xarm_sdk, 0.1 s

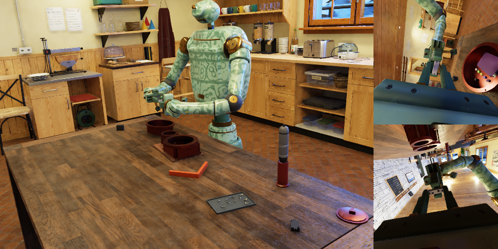R 406 -33 206, 18 98 0, -98 18 0, 35. L 408 -11 206, -20 -98 0, 3 -1 -100, 23. Base. Camera 1291 1617 615, -51 -81 -29, -83 55 -6
right.set_servo_cartesian([405.6, -33.3, 206.1, -132.8, 89.8, -53.0])
right.set_gripper_position(271)
left.set_servo_cartesian([407.6, -11.0, 206.0, -89.9, 1.5, 168.3])
left.set_gripper_position(178)
base.move(0.0, 0.0, 0.0)

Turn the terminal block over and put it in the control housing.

right.set_servo_cartesian([405.6, -33.1, 206.1, -133.8, 89.8, -54.0])
right.set_gripper_position(4)
left.set_servo_cartesian([408.0, -10.0, 205.6, -89.9, 1.5, 168.4])
left.set_gripper_position(1)
